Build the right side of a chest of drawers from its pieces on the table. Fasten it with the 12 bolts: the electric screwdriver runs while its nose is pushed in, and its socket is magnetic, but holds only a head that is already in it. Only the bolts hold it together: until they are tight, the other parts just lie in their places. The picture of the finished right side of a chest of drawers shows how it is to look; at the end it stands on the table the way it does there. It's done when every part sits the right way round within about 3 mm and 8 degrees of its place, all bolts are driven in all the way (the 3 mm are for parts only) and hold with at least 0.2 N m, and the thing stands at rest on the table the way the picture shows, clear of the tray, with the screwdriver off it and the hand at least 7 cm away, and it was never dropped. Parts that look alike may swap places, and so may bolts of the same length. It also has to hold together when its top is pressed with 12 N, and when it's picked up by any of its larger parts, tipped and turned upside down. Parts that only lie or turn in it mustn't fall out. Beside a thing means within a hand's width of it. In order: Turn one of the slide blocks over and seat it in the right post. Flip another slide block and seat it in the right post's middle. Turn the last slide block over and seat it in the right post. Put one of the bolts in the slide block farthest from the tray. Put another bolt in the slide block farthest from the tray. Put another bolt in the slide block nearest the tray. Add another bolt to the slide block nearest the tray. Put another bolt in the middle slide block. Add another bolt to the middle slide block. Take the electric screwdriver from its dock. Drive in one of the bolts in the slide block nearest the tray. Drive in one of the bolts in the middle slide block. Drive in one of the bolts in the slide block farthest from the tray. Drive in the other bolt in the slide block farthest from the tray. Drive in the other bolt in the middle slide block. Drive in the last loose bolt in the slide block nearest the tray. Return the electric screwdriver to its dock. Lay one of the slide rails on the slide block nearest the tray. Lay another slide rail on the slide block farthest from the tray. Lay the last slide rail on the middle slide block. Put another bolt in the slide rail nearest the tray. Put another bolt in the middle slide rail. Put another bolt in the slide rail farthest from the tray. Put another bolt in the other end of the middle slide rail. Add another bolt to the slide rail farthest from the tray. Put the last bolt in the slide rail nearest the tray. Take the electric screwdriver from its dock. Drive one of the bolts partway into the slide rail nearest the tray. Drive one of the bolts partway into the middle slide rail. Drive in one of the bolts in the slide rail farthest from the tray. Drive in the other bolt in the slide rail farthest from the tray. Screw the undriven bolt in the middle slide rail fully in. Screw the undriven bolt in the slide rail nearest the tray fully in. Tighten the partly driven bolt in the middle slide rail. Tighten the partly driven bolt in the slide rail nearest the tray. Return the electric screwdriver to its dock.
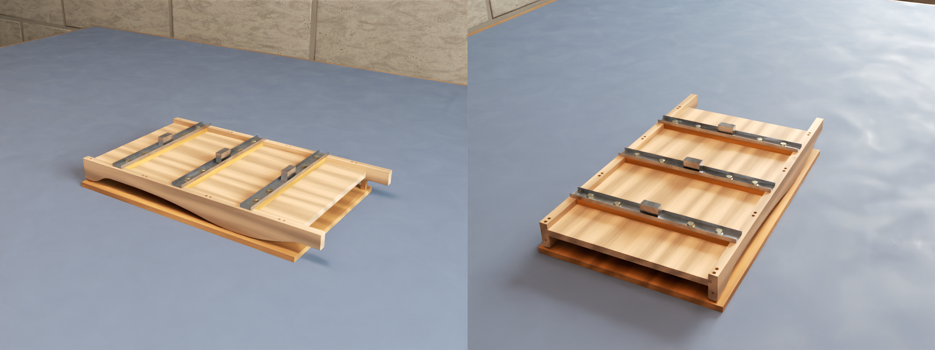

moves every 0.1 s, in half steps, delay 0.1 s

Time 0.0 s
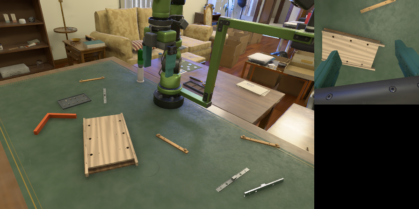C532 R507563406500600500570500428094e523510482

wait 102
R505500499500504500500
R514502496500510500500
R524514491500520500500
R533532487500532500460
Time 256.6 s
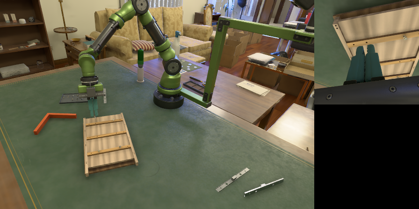C532 R443624423510595471594500533006e483523482

R500528500
R500516500
R501508498
R501506498
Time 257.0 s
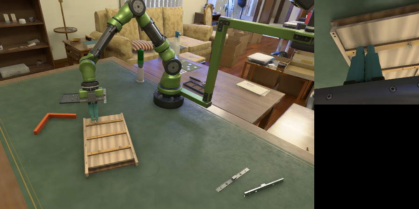C532 R443630423510595471594500533006e480525481

hold
R502502501
hold
R499502502
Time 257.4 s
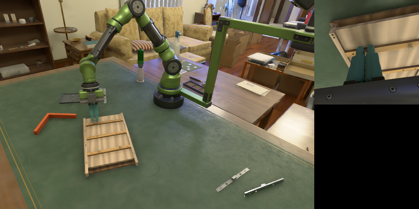C532 R443630423510595471594500533006e479525481

hold
hold
hold
R500502500
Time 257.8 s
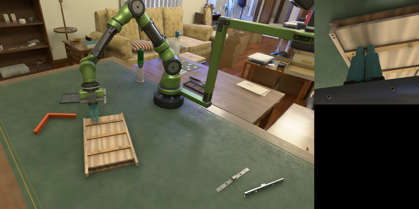C532 R443630423510595471594500533006e479525481

hold
R502504501
hold
R501504503
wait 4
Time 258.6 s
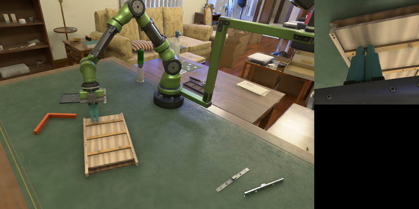C532 R443630423510595471594501533006e479525481

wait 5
R499502502
R500500500
hold
hold
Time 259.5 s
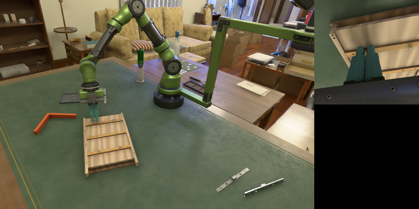C532 R443630423510595471594500533006e479525481

R499502497
hold
R498502499
R497502501
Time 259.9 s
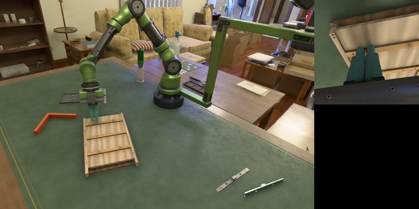C532 R443630423510595472594500533006e479525481

R499502502
hold
R501500503
R503500502
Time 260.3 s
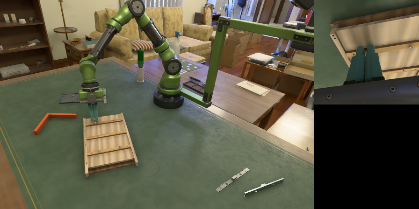C532 R442631423510595471594500533006e479525481

hold
R504502500
R503502499
R504502498
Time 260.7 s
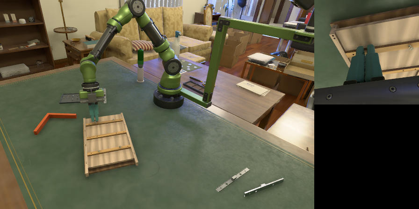C532 R443630424509595471594501533006e480525481

R502502497501500498500
hold
R501504498
R500506500
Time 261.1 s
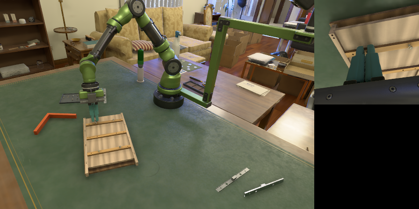C532 R443630423510595472594500533006e479525481

hold
hold
hold
hold
hold
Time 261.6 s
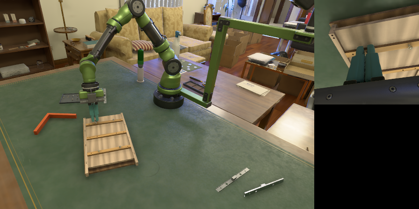C532 R443630423510595471594500533006e479525481

hold
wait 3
R500504500
R498502499
R498500499
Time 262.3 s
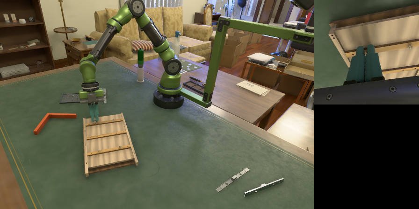C532 R443630423510595471594500533006e479525481

R499500497
R501500498
hold
R502502501
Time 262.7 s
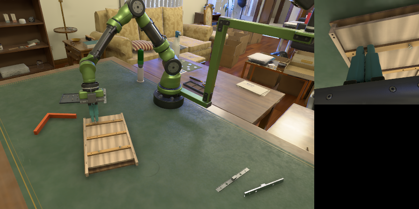C532 R443630423510595472594500533006e479525481

R501502503
R500502504
hold
R498502503
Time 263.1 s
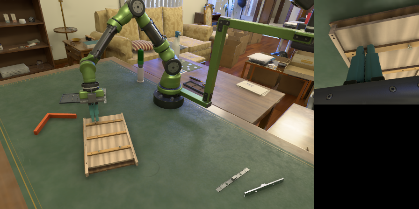C532 R443630424510595471594500533006e479525481

R497502501
hold
R497502498
R498502496
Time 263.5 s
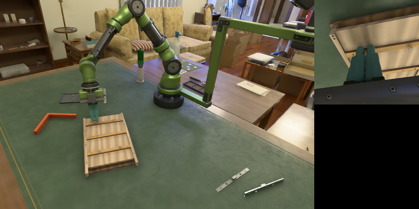C532 R443630424510595472594500533006e479525481

R500502496
R504500498
hold
R504502500
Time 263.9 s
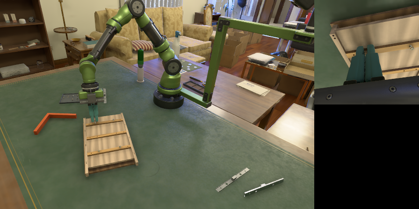C532 R443631423509595472594500533006e479525481

hold
R503502502
hold
R502502501
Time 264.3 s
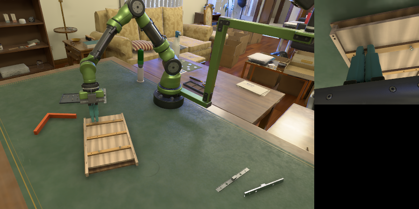C532 R443631423509595472594500533006e479525481

hold
hold
hold
hold
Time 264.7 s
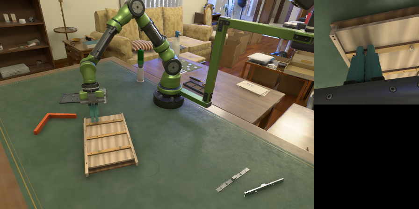C532 R443631423509595471594500533006e479525481

hold
hold
hold
hold
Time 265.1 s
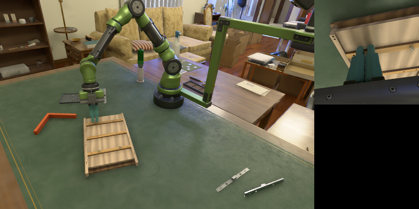C532 R443631423509595471594500533006e479525481

hold
hold
hold
hold
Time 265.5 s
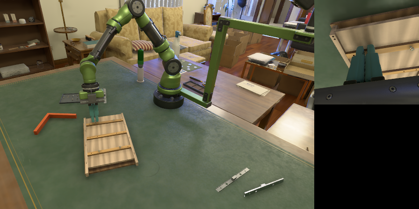C532 R443631423509595471594500533006e479525481

hold
R500502500
R500502500500500500514
R500502500500500500504
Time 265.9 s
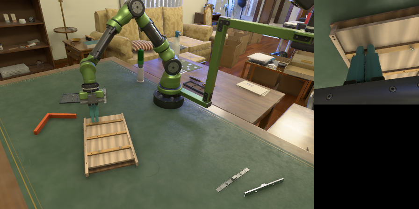C532 R443631423510595472594500533006e479525481

hold
hold
hold
hold
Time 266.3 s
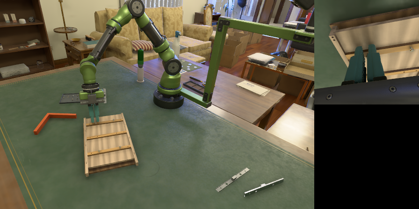C532 R443632424510595472594500533010e479525481

R500498500
R500492500
R495484504502500501500
R488476516510500503500
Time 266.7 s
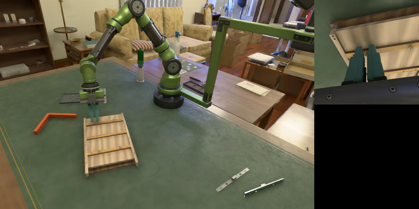C532 R443630424510595472594500533010e479525481

R477472531519500507500
R463476550533500510500
R451484568545500515503
R444492576550500518500
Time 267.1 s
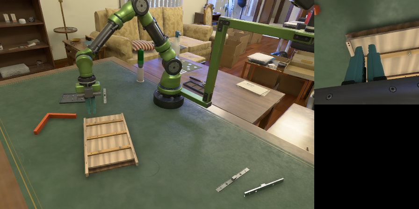C532 R436625432504599490594500533010e483523478

R443498578553500520500
R442504579556502519500
R442508579554502518500
R445512579554500518500
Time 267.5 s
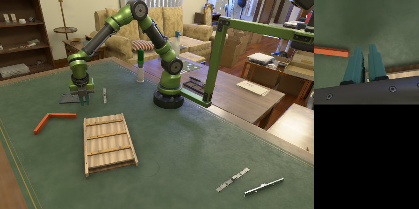C532 R424625449490595530595500532013e483525470

R446514577554500518500
R447516575554500518500
R446516573554500518500
R449518567550500518500
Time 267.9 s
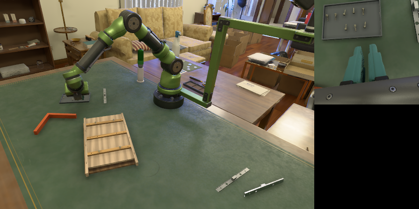C532 R412628466479574564595500532013e478534459

R458520556542498515500
R472516539529498510500
R484512523516500505500
hold
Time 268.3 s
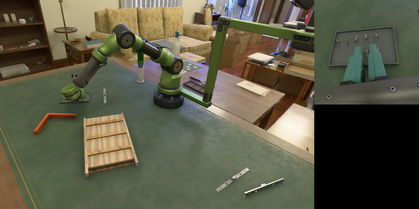C532 R404631476473551581595500532013e472547449

hold
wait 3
R499500502
hold
hold
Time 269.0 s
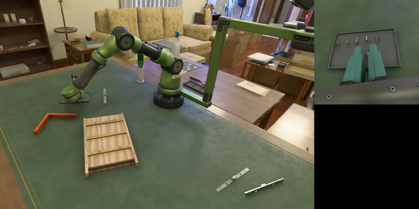C532 R403632477473550582595500532013e472549449

hold
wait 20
R498502503
R496502511500504500500
R491504523500508500500
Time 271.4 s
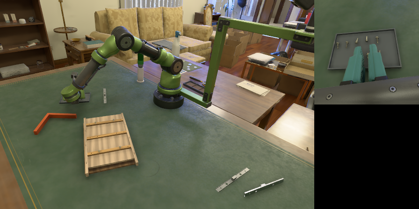C532 R403632478473550582595500531013e472549449

R487506534500510500500
R486508540500508500500
R485512542500508500500
R489516535
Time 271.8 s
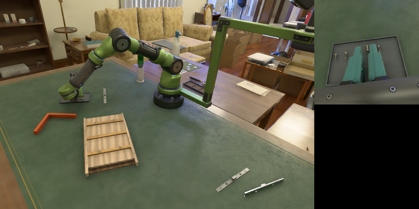C532 R400633485479550584597500525013e468551451

R493516528
R496516519
R498514508
R499510502
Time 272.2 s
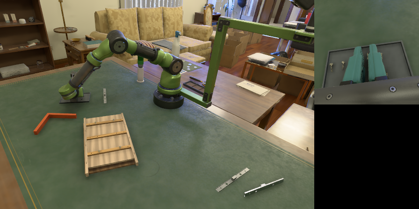C532 R399637491480550584597500523013e465554454

R500506500
R500504500500500500487
hold
R501504498500500500500
hold
